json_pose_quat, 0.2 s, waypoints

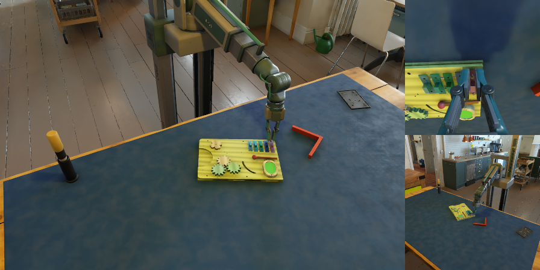R 636 52 40, 19 -10 -98, 47 88 1, 9. Base. Camera 1313 -603 872, -66 33 -67, 45 89 0
{"arm": {"position": [0.636, 0.052, 0.040], "rotation": [0.106, 0.243, 0.964, -0.023], "gripper": 0.009}, "base": [0.000, 0.000, 0.000]}

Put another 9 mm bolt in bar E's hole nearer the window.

{"arm": {"position": [0.630, 0.087, 0.065], "rotation": [0.067, 0.130, 0.989, -0.006]}, "base": [0.000, 0.001, 0.000]}
